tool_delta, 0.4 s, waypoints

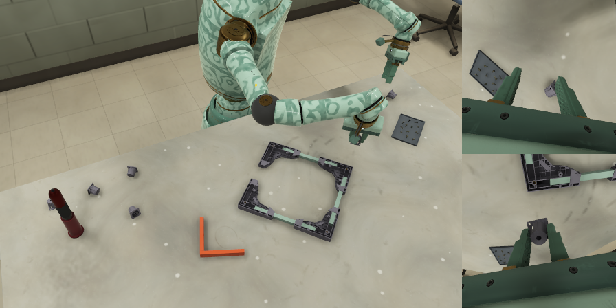R 413 931 889, 11 96 27, -95 2 30, 25. L 623 976 1262, -18 92 -34, 9 36 93, 54. Base. Camera 1086, 0 75 66, 100 0 0

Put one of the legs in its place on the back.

R596506494494513431475 L473529513468497553502 B500500500
